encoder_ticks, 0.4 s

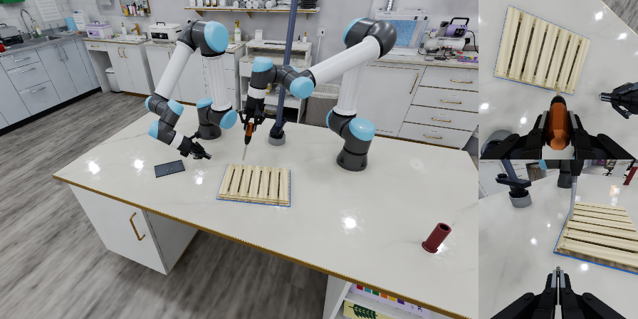R joints -20 6 131 93 60 28, 372 -262 82, -39 68 -62, 87 50 0, 2. L joints 49 0 108 119 89 -101, 297 -57 247, 10 -15 -98, 49 -85 18, 29. Camera 1223 292 805, -73 -32 -60, -39 92 -3
1819,2111,3540,3103,2728,2363,2,2600,2049,3278,3397,3062,893,29

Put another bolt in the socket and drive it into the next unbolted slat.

1819,2111,3540,3102,2728,2363,1,2645,2091,3280,3614,3044,946,10
